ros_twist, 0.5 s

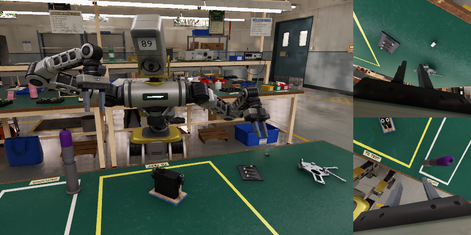R 307 -231 1028, 24 1 -97, 72 -67 18, 52. L 264 462 873, 60 7 -80, -28 95 -13, 30. Base. Camera 1174 -15 1234, -95 10 -28, 11 99 -1

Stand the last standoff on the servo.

right_twist: {linear: {x: 0.000, y: 0.000, z: 0.000}, angular: {x: 0.00, y: 0.00, z: 0.00}}
right_gripper: {position: 0.052}
left_twist: {linear: {x: -0.017, y: 0.030, z: -0.020}, angular: {x: 0.10, y: -0.13, z: -0.05}}
left_gripper: {position: 0.030}
cmd_vel: {linear: {x: 0.000, y: 0.000}, angular: {z: 0.000}}
